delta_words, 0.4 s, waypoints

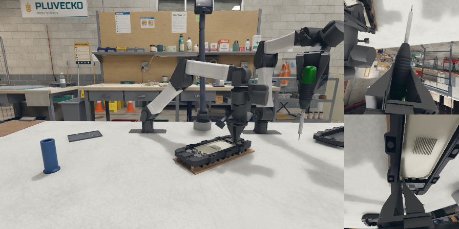R 245 259 680, 16 97 20, -78 0 62, 6. L 433 59 602, -58 57 -58, 71 0 -71, 35. Camera 312, 0 22 98, 100 0 0

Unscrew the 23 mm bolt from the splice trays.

R right 1 away 1 tipaway 0 open 11 L right 0 tipaway 0 close 10
